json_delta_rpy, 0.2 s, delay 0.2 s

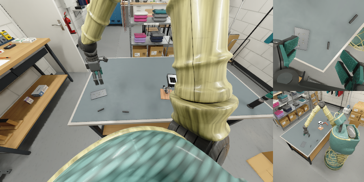R 659 -105 267, 1 5 -100, -95 31 0, 98. Base. Head -35 49. Camera 114 -45 695, 53 -37 -76, -57 -82 0

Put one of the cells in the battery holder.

{"arm": {"position": {"x": -10.0, "y": 11.0, "z": -16.0}, "rotation": {"roll": 2.0, "pitch": -0.2, "yaw": 12.2}, "grip": 0.85}}
